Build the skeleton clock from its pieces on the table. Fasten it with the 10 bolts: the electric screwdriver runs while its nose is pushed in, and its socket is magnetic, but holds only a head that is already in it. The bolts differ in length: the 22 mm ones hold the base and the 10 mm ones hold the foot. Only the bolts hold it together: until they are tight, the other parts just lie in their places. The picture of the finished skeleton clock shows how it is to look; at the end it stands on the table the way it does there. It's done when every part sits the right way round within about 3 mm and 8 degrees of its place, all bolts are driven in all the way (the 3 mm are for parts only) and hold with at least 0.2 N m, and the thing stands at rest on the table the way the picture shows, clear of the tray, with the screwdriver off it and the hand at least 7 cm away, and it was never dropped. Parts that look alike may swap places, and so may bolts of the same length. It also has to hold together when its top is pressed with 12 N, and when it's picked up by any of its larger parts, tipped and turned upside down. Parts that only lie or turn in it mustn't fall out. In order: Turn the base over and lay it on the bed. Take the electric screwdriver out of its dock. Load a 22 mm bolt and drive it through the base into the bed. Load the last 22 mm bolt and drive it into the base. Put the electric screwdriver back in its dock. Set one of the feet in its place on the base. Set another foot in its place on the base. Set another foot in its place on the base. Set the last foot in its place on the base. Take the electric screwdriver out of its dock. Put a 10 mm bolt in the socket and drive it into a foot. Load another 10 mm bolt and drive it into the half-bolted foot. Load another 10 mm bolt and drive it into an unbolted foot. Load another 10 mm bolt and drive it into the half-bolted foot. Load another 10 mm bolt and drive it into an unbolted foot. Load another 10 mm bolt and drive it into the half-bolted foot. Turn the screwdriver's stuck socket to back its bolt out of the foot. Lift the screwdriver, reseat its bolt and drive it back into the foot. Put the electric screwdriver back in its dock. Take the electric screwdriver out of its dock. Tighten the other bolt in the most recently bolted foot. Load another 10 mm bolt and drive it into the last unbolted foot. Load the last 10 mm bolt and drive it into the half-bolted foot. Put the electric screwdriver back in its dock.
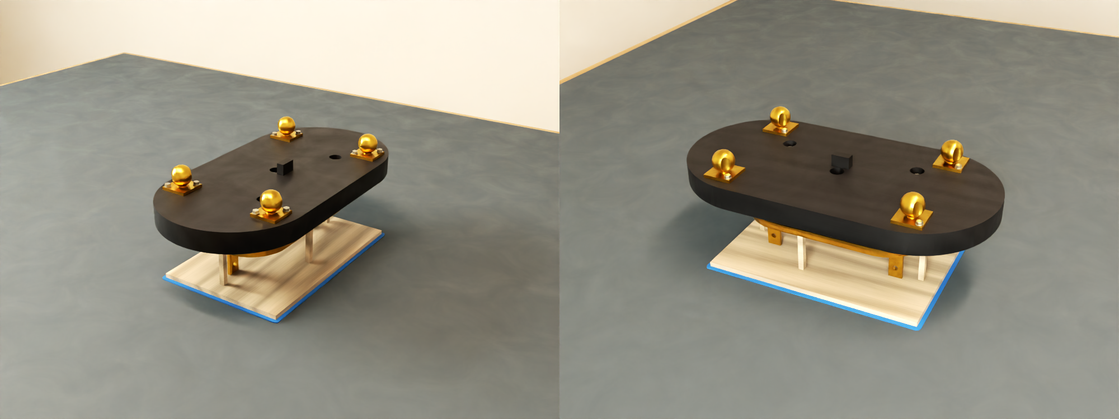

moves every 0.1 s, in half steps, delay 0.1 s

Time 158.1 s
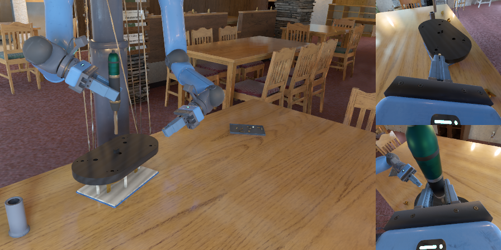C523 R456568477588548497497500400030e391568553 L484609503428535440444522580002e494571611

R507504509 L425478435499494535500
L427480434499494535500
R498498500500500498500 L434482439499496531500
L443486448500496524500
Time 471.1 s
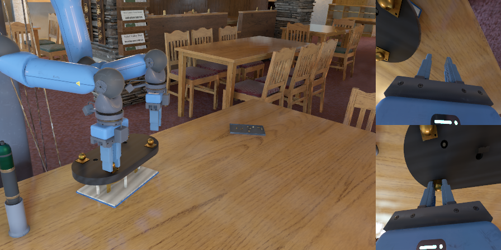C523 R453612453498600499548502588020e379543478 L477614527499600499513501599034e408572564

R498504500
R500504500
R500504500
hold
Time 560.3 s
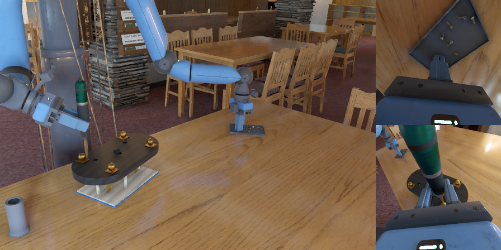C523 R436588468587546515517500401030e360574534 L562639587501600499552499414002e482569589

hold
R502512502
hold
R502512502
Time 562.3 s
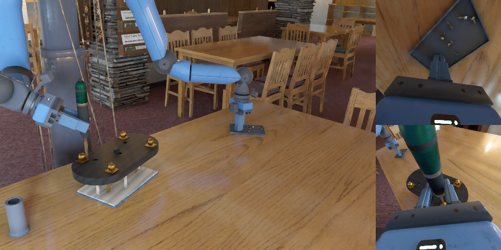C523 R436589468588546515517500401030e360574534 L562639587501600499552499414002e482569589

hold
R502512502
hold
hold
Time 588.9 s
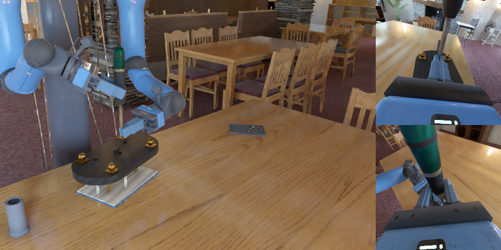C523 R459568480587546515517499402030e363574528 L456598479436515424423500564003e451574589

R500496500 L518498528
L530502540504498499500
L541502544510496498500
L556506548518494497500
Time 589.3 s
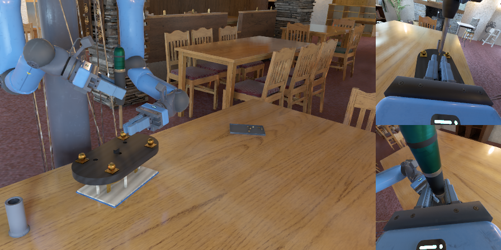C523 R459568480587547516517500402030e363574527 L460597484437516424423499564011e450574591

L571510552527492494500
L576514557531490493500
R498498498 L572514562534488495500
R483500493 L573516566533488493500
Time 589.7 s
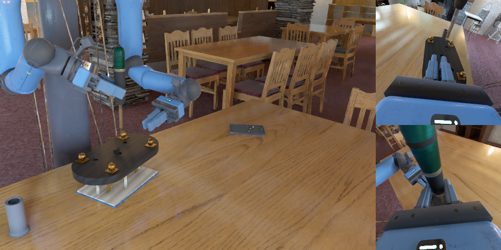C523 R459568480587547515517500402030e363574527 L475599496442531424419491558011e448574592

R463504483 L575516567533486493500
R448506478 L577516567533486493500
R441506473 L577516569534484495500
R441508473 L576516571534482495500
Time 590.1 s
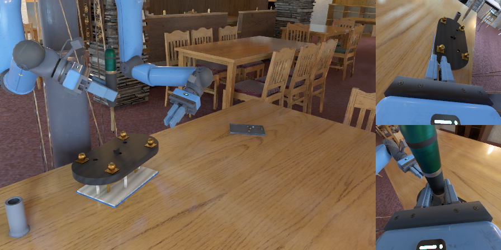C523 R452569476587547516518500402030e362574529 L491603510452552429413482546011e449574590

R443510474 L574518572532482495500
R443510474 L578518571531482493500
R444510476 L582520570533480493503
R448514478 L581522568534478495500
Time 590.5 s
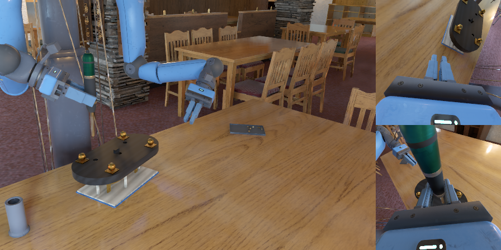C523 R439571470587547515517500402030e361574530 L507606526463569438407477529011e454574588

R454520479 L579522569532476495500
R467526485 L578522571532474495500
R482528491 L580520571532474495503
R493530497 L578520573530474495496
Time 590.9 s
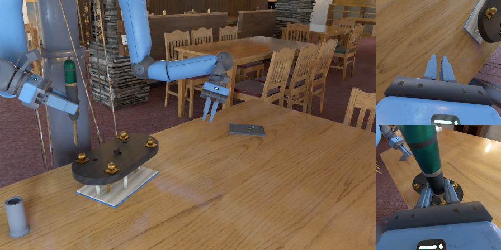C523 R429576466587547516518500402030e362574531 L525611541476583450403476506014e462574587

R498528498 L575520578530472495500
R498518500 L573520578530470495500
L572518574529468493505
L572520574529466493500
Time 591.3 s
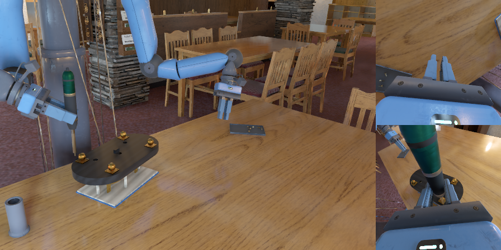C523 R428582465587547516518500402030e362574532 L541616557487593465404479481014e470572587

L572522574530466495500
L572520572530464495500
L569518570528462496500
L564518563524466496500
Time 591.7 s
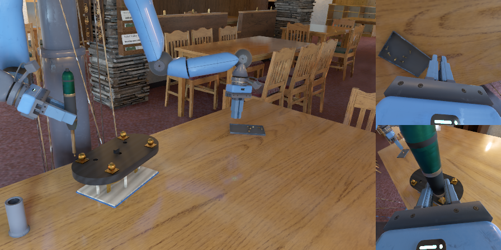C523 R428582465587547516517500402030e362574532 L556620573496598483412489453009e479570588

L559520554520470497500
L542524538516480496500
L523528521510490497500
L509520509
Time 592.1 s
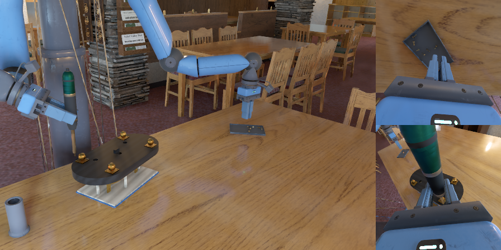C523 R428582466587547516518500402030e362574532 L569625584500600497425498434009e489566588

hold
L500500502500498500500
hold
hold
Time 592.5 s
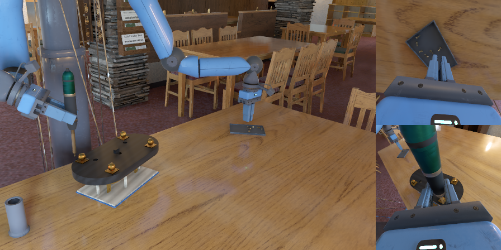C523 R428582465587547516518500402030e362574532 L570628586500600499426499433009e490566588

hold
hold
hold
hold
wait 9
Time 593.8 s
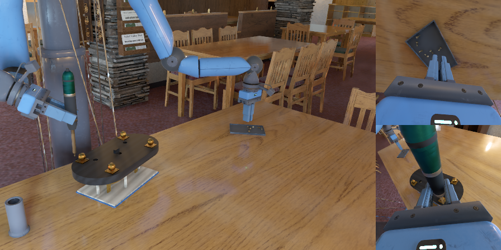C523 R428582466587547516518500402030e362574532 L570628586500600499426499432009e490566588

hold
hold
hold
hold
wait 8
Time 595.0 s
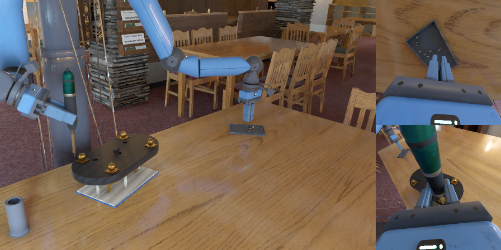C523 R428582466587547516518500402030e362574532 L570628586500600499426499432009e490566588

hold
hold
hold
hold
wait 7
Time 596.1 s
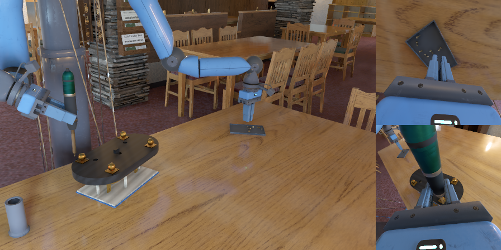C523 R428582466587547516518500402030e362574532 L570628586500600499426499432009e490566588

hold
hold
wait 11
R502498500
R504498501500500498500
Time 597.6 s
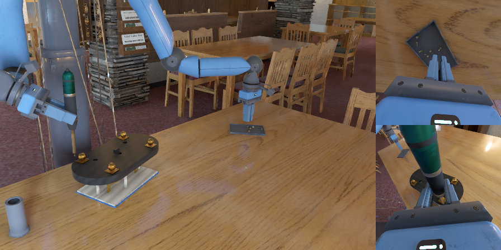C523 R428582465587547516518500402030e362574532 L570628586500600499426499432009e490566588

R506500501
R508502501
R508500499500500498500
hold
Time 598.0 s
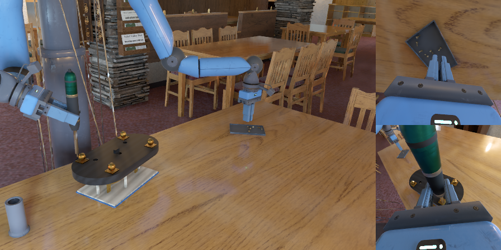C523 R430582466587546516518500402030e361574532 L570628586500600499426499432009e490566588

hold
hold
R500498502
hold
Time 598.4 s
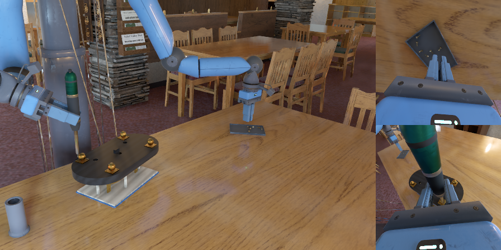C523 R430582465588546516518500402030e361574532 L570628586500600499426499432009e490566588

hold
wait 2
R500498500502500498500
hold
hold
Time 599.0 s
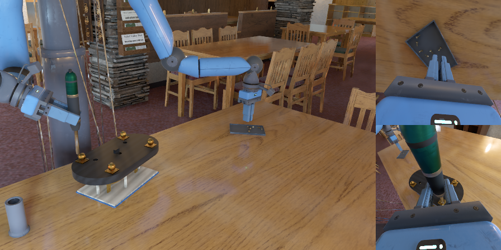C523 R430582465588546516518500402030e361574532 L570628586500600499426499432009e490566588

hold
hold
hold
hold
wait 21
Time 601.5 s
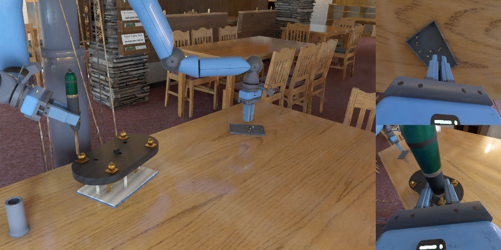C523 R430582465588545516518500402030e361574532 L570628586500600499426499432009e490566588

hold
hold
hold
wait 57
R498498498
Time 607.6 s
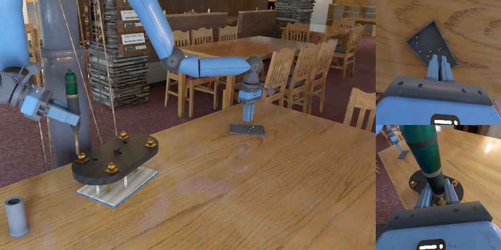C523 R430582465588545516518500402030e361574532 L570628586500600499426499432009e490566588

R495498497
R495498495
R495498493
hold
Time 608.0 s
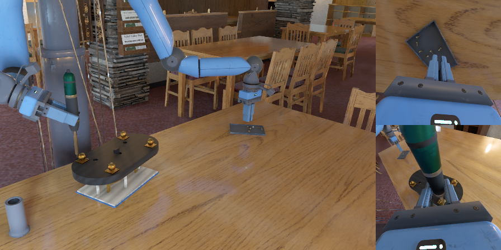C523 R430582464588545516518500402030e362574531 L570628586500600499426499432009e490566588

R498498498
hold
hold
hold
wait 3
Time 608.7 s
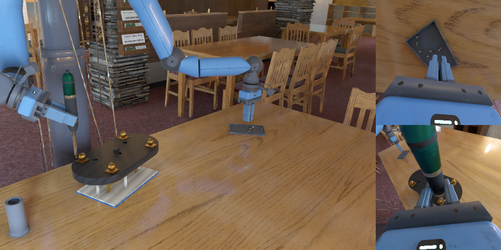C523 R429582464588545516518500402030e362574531 L570628586500600499426499432009e490566588

hold
hold
hold
hold
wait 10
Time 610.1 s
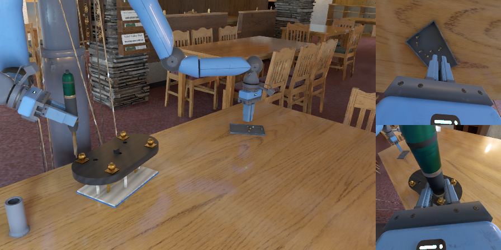C523 R429582464588545516518500402030e362574531 L570628586500600499426499432009e490566588

hold
hold
hold
hold
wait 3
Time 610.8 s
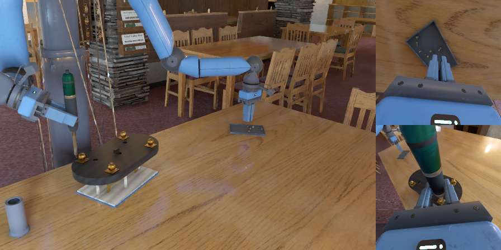C523 R429582464588545516518500402030e362574531 L570628586500600499426499432009e490566588

hold
hold
hold
hold
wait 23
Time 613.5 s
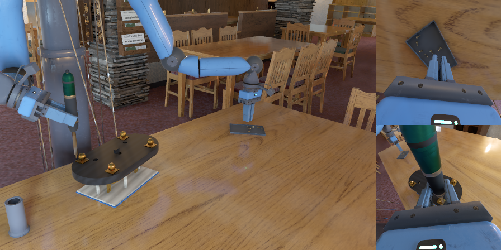C523 R429582464588545516518500402030e362574531 L570628586500600499426499432009e490566588

hold
hold
hold
hold
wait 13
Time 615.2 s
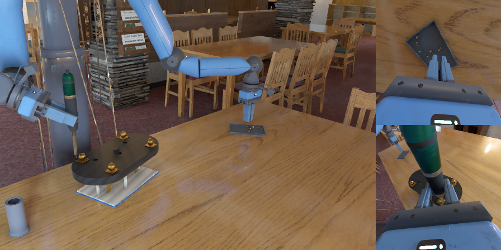C523 R429582464588545516518500402030e362574531 L570628586500600499426499432009e490566588

hold
hold
hold
hold
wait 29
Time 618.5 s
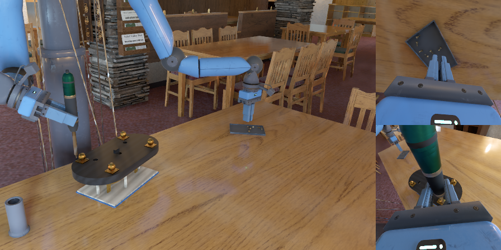C523 R429582464588545516518500402030e362574531 L570628586500600499426499432009e490566588

hold
hold
hold
hold
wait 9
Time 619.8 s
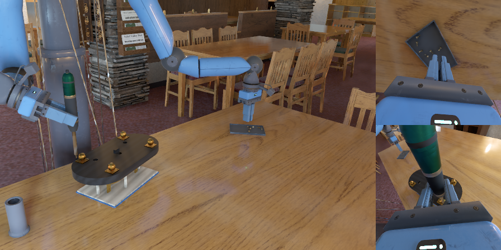C523 R429582464588545516518500402030e362574531 L570628586500600499426499432009e490566588

hold
hold
hold
hold
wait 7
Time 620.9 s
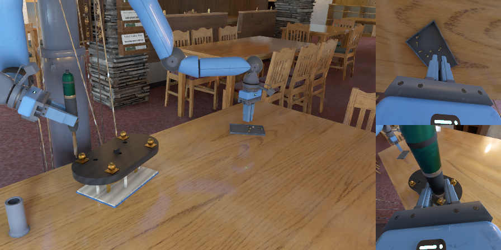C523 R429582464588545516518500402030e362574531 L570628586500600499426499432009e490566588

hold
hold
hold
hold
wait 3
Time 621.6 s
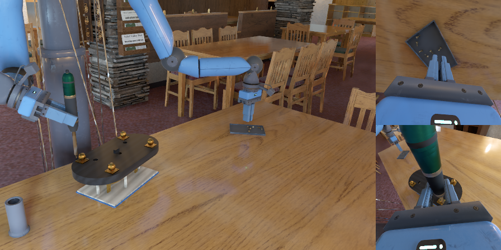C523 R429582464588545516518500402030e362574531 L570628586500600499426499432009e490566588

hold
hold
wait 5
R498498502 L500506500500502500500
R497500509 L500522500500508500500
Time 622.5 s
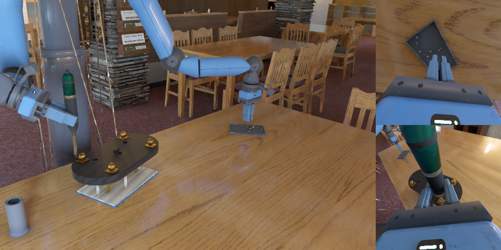C523 R429582464588545516518500402030e362574531 L570628586500600499426499432009e490566588

R498500512 L500534500500512500503
R500504510 L498540500500508500503
R499508506 L500536500500504498503
R498508502 L500526500500502498503
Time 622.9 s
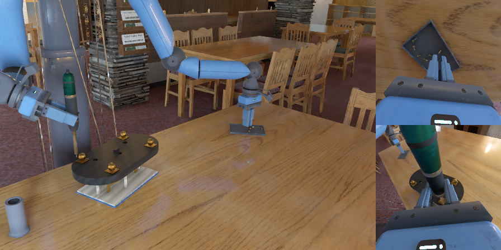C523 R429583466588545516518500402030e361574533 L570634585500600499422499437009e490565588

R498506500 L500516500500502500503
R498506500 L500512500500500500496
R500506502 L498510500500500500488
R500506500 L498506500500500500500
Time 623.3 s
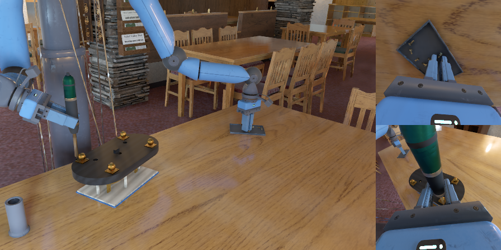C523 R429585466588545516518500402030e361574534 L570639585500600499422500438012e491565588

R500504500
R500504500500500502500
R502504500
hold
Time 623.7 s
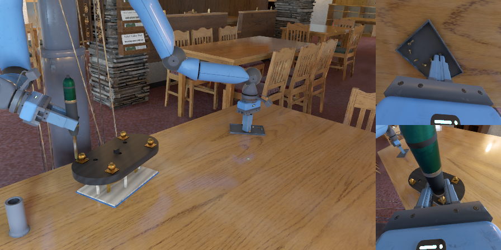C523 R429586466588545516518500402030e361574534 L570639585501600499422500438002e491565588

hold
hold
hold
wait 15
R498502500
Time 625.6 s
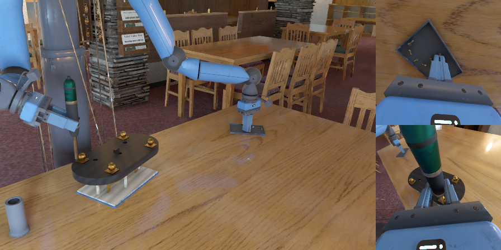C523 R429587466587546516518500402030e361574534 L570639585501600499422500438002e491565588

R498506500
R500510500
R500512500
R500510500
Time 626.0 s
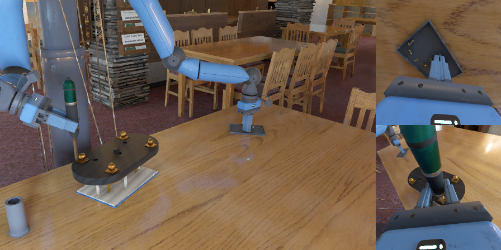C523 R429588466588545516518500402030e361574534 L570639585501600498422500438002e491565588

R500510500
hold
R502510500
R502512500
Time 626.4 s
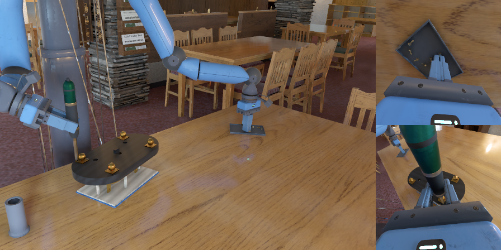C523 R429588466588545516518500402030e361574534 L570639585501600498422500438002e491565588

hold
hold
hold
hold
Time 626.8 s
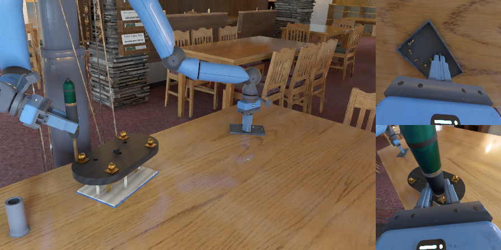C523 R429588466588545516518500402030e361574534 L570639585501600498422500438002e491565588

R502512500
hold
hold
hold
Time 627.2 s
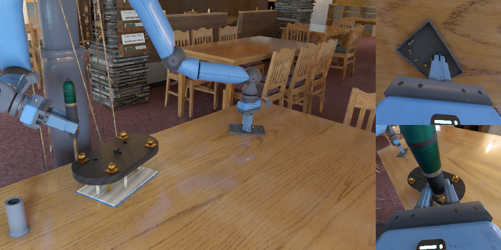C523 R429588466588545516518500402030e361574534 L570639585501600498422500438002e491565588

R502512500
hold
hold
hold
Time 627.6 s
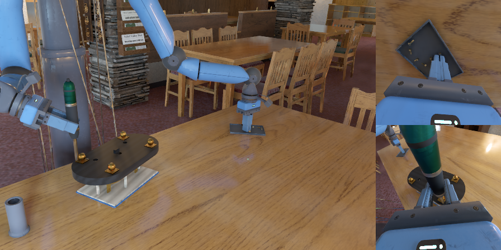C523 R429588466588545516518500402030e361574534 L570639586501600498422500438002e491565588

R500512500
hold
R502512500
hold
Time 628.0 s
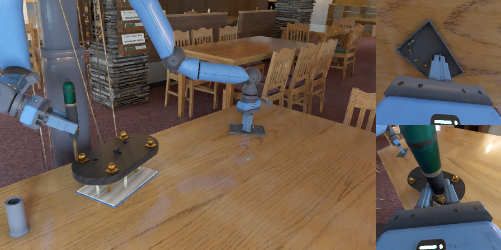C523 R429589466588545516518500402030e361574534 L570639586501600498422500438002e491565588

hold
R502512500
hold
hold
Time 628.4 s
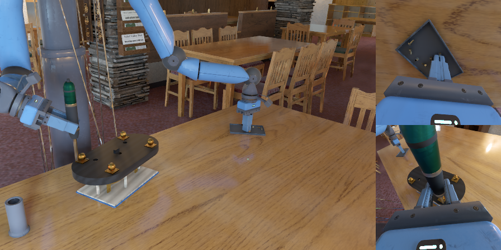C523 R429589466588545516518500402030e361574534 L570639586501600498422500438002e491565588

R502512500
hold
R500514500
hold
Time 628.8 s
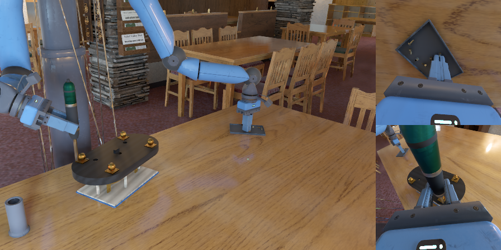C523 R429589466588545516518500402030e361574534 L570639586501600498422500438002e491565588

R502512500
hold
R502512500
hold
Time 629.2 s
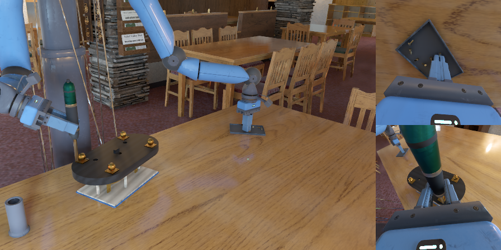C523 R429589466588545516518500402030e361574534 L570639586501600498422500438002e491565588

hold
R502512500
hold
R500514500
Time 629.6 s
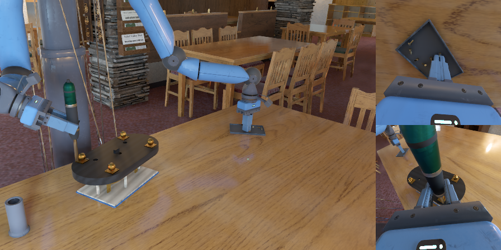C523 R429589466588545516518500402030e361574534 L570639586501600498422500438002e491565588

hold
R502512500
hold
R502514500
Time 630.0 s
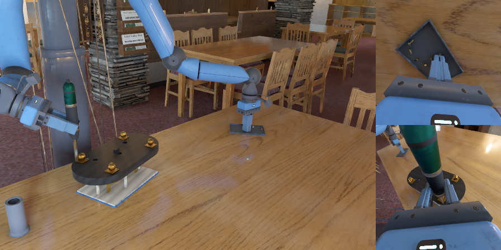C523 R429589466588545516518500402030e361574534 L570639586501600498422500438002e491565588

hold
hold
hold
hold
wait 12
